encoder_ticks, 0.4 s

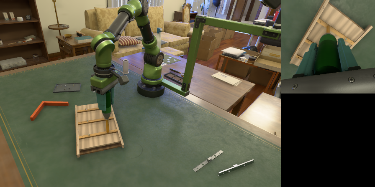R joints -5 26 21 86 -33 81 75, 427 161 939, 0 0 -100, 94 34 0, 38. Camera 721 629 1331, -60 -60 -53, -73 69 5
1986,2349,2285,3030,1669,2975,2899,38

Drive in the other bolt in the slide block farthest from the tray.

2003,2367,2288,3009,1682,2996,2865,0
